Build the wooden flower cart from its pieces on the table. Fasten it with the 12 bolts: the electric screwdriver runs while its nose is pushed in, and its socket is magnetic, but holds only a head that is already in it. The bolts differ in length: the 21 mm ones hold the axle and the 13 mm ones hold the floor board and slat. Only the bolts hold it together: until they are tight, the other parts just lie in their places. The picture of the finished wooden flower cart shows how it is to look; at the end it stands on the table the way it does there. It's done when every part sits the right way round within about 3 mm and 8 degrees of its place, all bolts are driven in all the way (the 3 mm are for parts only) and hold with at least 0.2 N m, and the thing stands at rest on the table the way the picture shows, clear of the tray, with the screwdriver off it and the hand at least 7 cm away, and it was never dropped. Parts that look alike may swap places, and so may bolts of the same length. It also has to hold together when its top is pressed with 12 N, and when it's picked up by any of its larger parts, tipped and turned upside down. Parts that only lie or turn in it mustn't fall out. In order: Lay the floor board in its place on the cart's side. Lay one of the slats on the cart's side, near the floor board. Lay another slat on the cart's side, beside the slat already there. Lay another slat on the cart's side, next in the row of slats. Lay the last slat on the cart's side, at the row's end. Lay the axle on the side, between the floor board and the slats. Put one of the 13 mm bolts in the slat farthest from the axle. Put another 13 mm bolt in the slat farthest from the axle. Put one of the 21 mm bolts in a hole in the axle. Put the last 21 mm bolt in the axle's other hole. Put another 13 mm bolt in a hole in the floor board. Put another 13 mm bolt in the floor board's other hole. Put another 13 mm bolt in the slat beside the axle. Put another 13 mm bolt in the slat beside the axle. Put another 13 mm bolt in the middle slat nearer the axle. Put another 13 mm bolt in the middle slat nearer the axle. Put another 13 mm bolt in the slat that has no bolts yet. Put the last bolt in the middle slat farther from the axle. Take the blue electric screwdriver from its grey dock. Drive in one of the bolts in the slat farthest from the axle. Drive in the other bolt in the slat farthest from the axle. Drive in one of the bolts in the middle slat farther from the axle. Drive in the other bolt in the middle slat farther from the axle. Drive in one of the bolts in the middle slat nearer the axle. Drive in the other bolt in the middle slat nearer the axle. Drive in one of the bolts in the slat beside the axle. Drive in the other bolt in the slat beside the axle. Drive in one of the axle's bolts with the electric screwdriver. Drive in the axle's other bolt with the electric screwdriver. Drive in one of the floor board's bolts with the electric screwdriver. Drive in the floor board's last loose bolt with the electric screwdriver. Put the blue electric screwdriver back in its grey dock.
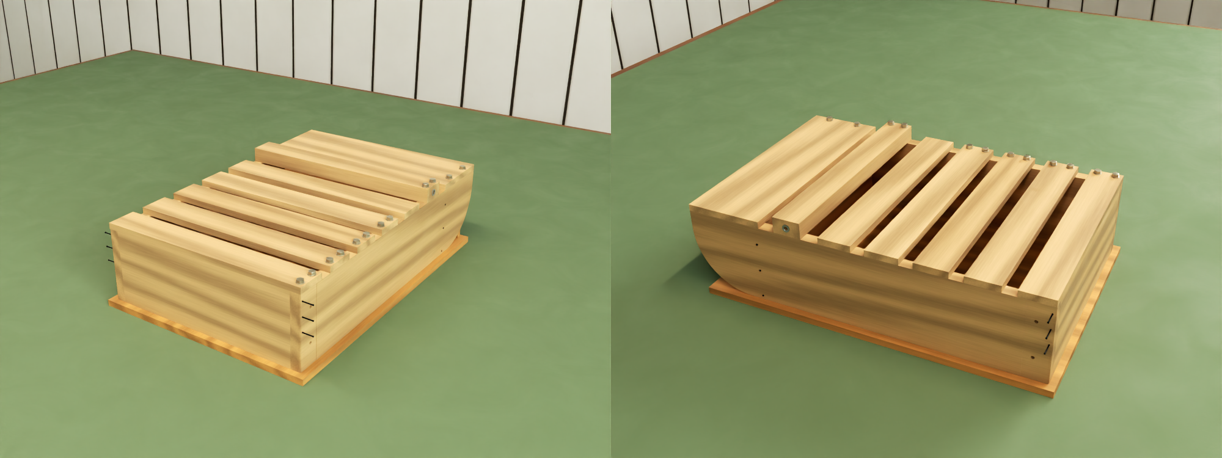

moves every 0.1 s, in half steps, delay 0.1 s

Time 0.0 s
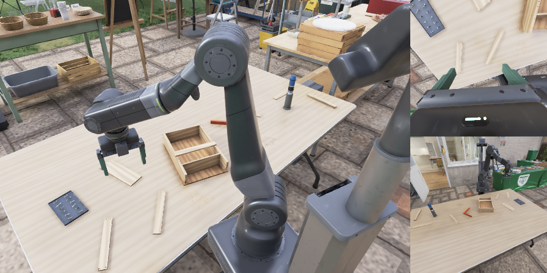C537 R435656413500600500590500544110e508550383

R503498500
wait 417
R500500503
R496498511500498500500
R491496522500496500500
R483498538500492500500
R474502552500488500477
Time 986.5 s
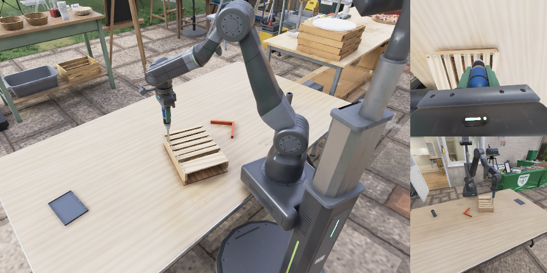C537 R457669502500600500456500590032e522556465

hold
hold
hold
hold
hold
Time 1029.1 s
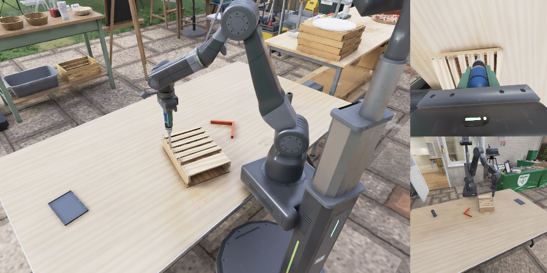C537 R460669495499600499456501590032e525554461

hold
hold
hold
hold
hold
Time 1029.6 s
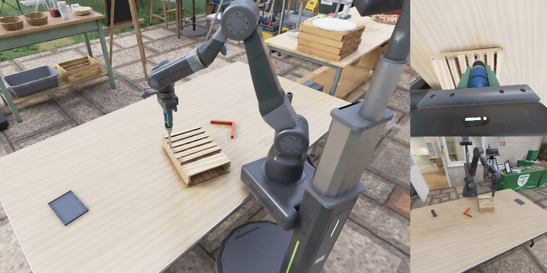C537 R460669495499600499456501590032e525554461

hold
hold
hold
hold
hold
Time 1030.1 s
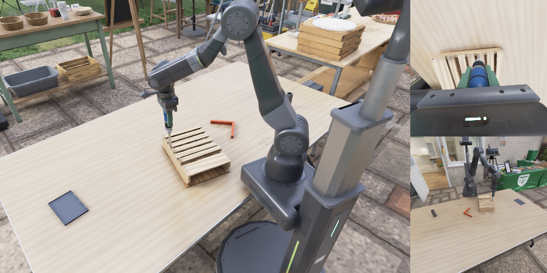C537 R460669495499600499456501590032e525554461

hold
hold
hold
hold
hold
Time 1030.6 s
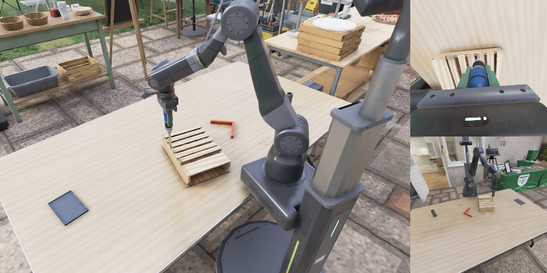C537 R460669495499600499456501590032e525554461

R503504500
R503500500
R503494500
R501486502
R503482498
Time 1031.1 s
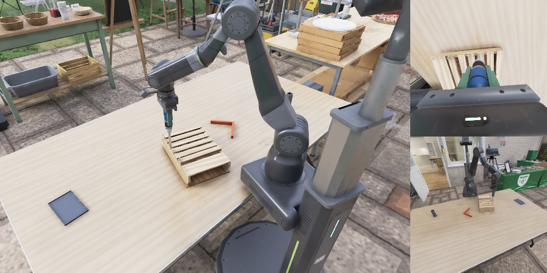C537 R460668495499600499456501590032e525553461

R508478487
R513484478
R515492471
R513496475
R509500486
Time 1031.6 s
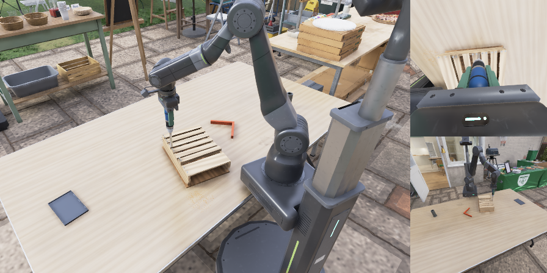C537 R462665490499600499456500590032e529551459

R506502495
R503504498
R502504499
R502504499
hold
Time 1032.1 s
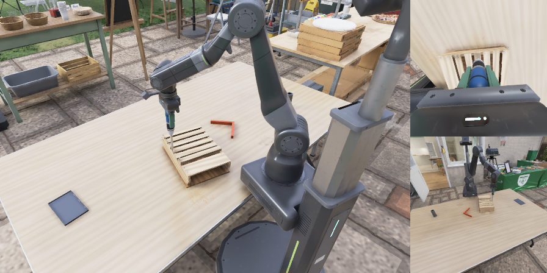C537 R463667489499600499456501590032e529551458

R502498499
R503494500
R503492500
R503494500
R503500500
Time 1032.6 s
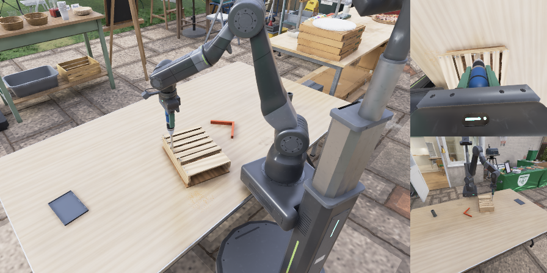C537 R463666489499600499456501590032e529551458

hold
R503500500
R503498500
hold
hold
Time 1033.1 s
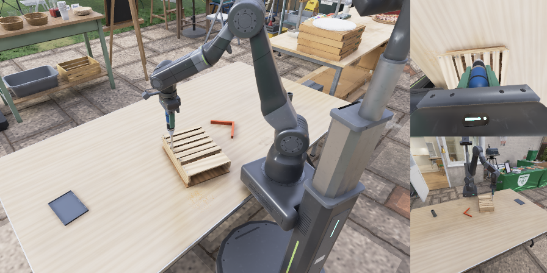C537 R463667489499600499456501590032e529551458

hold
hold
hold
hold
hold
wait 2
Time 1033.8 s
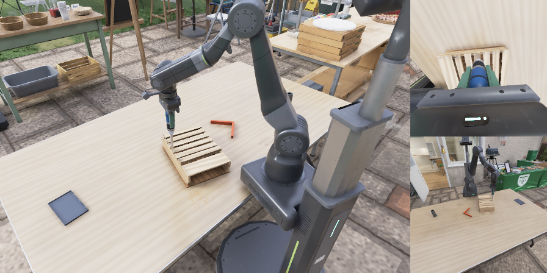C537 R463667489499600499456501590032e529551458

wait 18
R503500500
R503502500
R501506502
hold
hold
R503506500
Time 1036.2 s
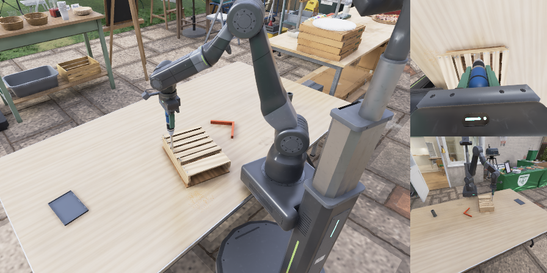C537 R463667489499600499456501590032e529551458

hold
R503506500
hold
R503506500
R502506499
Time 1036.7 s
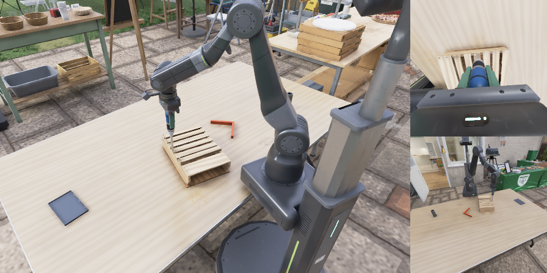C537 R463668489499600499456501590032e528552458

hold
R503506500
R503508500
hold
hold
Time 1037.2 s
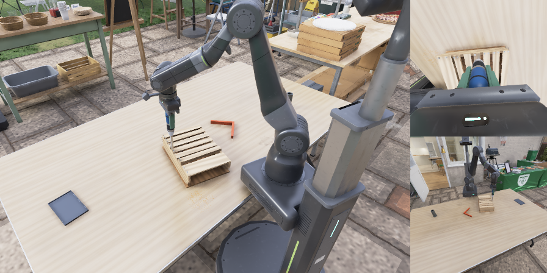C537 R463668489499600499456501590032e528552458

hold
hold
R503508500
hold
hold
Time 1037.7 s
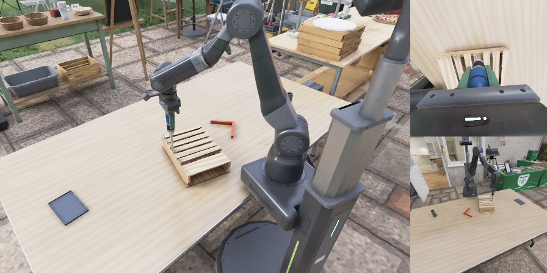C537 R463668489499600499456501590032e528552458

hold
hold
hold
R503508500
hold
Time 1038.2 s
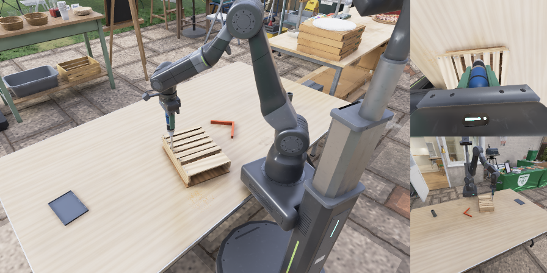C537 R463668489499600499456501590032e528552458

hold
hold
hold
hold
R502508499
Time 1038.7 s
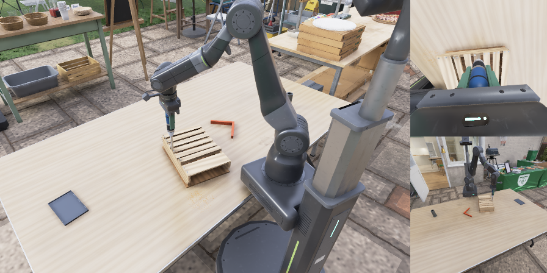C537 R463669489499600499456501590032e528552458

hold
hold
R503506500
hold
R503508500
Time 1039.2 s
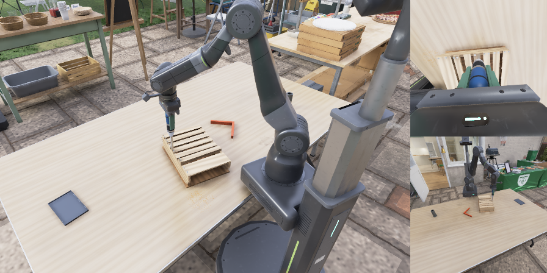C537 R463669489499600499456501590032e528552458

hold
hold
hold
hold
hold
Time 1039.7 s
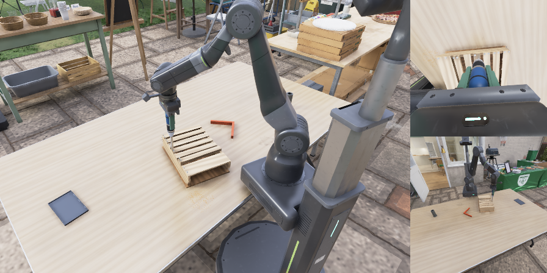C537 R463669489499600499456501590032e528552458

hold
hold
R503508500
hold
hold
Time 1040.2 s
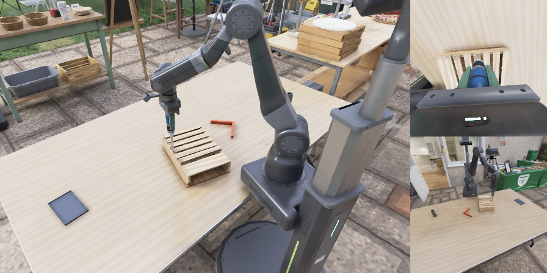C537 R463669489499600499455500589032e528552458

hold
hold
hold
hold
hold
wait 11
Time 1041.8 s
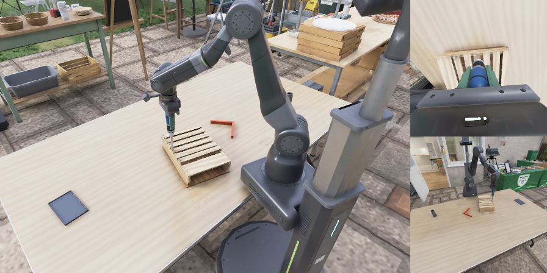C537 R463669489499600499456501590032e528552459

hold
hold
hold
hold
hold
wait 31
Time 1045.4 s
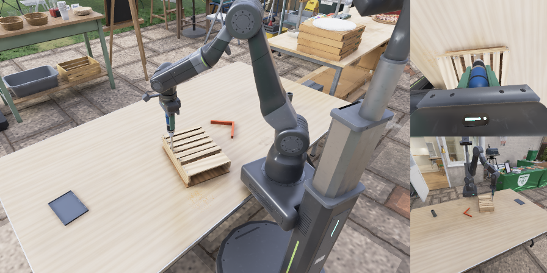C537 R463669489499600499456501590032e528552459

hold
hold
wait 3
R503504500
R502500499
R503492498
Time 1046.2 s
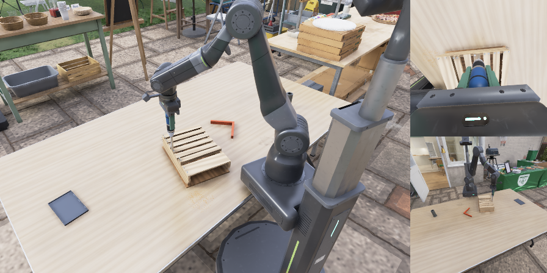C537 R463669489499600499456501590032e528552458

R502482496
R506480491
R511480484
R512490483
R509496488
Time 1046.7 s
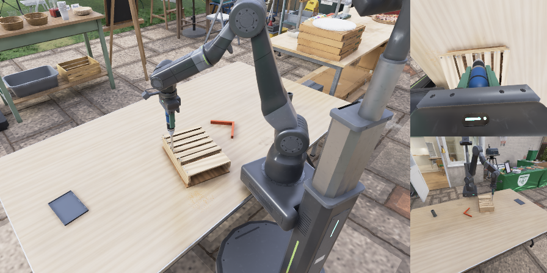C537 R464666488499600499456501590032e531550457

R505502494
R503504498
R503504500
hold
R503500500
